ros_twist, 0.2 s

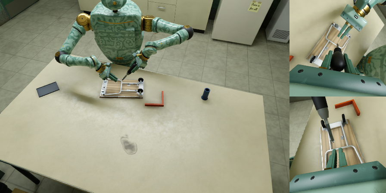R 467 11 857, 0 67 -75, 100 -1 0, 8. L 458 136 957, 0 -58 -81, -93 -30 22, 34. Base. Camera 1473 246 1854, -65 -2 -76, -3 100 1

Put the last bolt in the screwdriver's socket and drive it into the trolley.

right_twist: {linear: {x: 0.000, y: 0.146, z: -0.052}, angular: {x: 0.00, y: 0.00, z: 0.00}}
right_gripper: {position: 0.005}
left_twist: {linear: {x: -0.020, y: 0.037, z: -0.007}, angular: {x: 0.61, y: -0.19, z: -0.34}}
left_gripper: {position: 0.024}
cmd_vel: {linear: {x: 0.000, y: 0.000}, angular: {z: 0.00}}
